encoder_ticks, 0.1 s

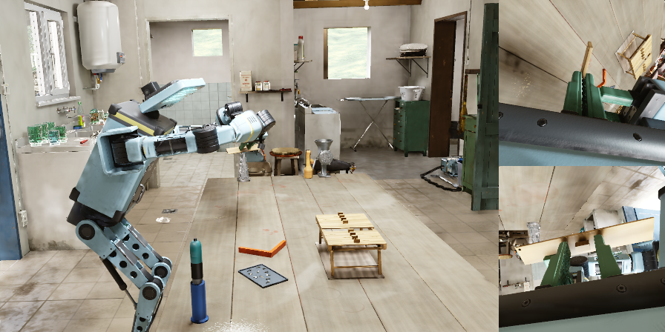R joints 126 12 -85 57 -39 88 103, 540 33 1063, -45 62 -65, -81 -59 0, 33. L joints 110 35 -56 105 -99 80 102, 562 79 1067, 37 -52 -77, 45 -62 64, 3. Torso joints 377. Base. Camera 609 -2129 1416, -2 98 -20, 100 2 -3
3478,2182,1084,2693,1604,3055,3218,33,3294,2448,1409,3245,921,2960,3204,3,377,0,0,2048

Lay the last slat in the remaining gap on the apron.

3478,2185,1084,2699,1602,3050,3216,0,3294,2448,1409,3245,921,2960,3204,0,377,0,0,2048
